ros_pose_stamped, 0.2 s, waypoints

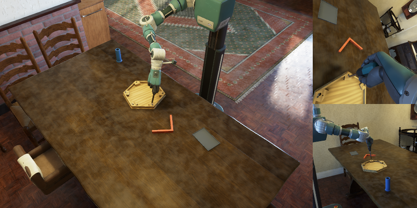R 606 64 952, 0 -23 -97, 71 69 -16, 27, tips 15 25 124, 23 66 125, 6 67 125, -10 43 56, -22 42 51. Base. Camera 1360 918 2011, -46 -52 -72, -73 68 -2
pose: {position: {x: 0.6065, y: 0.0644, z: 0.9517}, orientation: {x: 0.379, y: 0.918, z: -0.105, w: 0.044}}
gripper: {position: 0.0267}
thumb: {thumb_x: 0.0152, thumb_y: 0.0251, thumb_z: 0.1243}
index: {index_x: 0.0235, index_y: 0.0663, index_z: 0.1253}
middle: {middle_x: 0.0061, middle_y: 0.0672, middle_z: 0.1250}
ring: {ring_x: -0.0098, ring_y: 0.0432, ring_z: 0.0557}
little: {little_x: -0.0219, little_y: 0.0420, little_z: 0.0507}
base: {forward: 0.0000, left: 0.0000, turn_left: 0.000}

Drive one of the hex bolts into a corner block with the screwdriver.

pose: {position: {x: 0.6068, y: 0.0640, z: 0.9521}, orientation: {x: 0.379, y: 0.918, z: -0.105, w: 0.044}}
gripper: {position: 0.0122}
thumb: {thumb_x: 0.0172, thumb_y: 0.0553, thumb_z: 0.1133}
index: {index_x: 0.0211, index_y: 0.0493, index_z: 0.1194}
middle: {middle_x: 0.0054, middle_y: 0.0527, middle_z: 0.1191}
ring: {ring_x: -0.0099, ring_y: 0.0434, ring_z: 0.0556}
little: {little_x: -0.0215, little_y: 0.0420, little_z: 0.0506}
base: {forward: 0.0000, left: -0.0001, turn_left: 0.000}
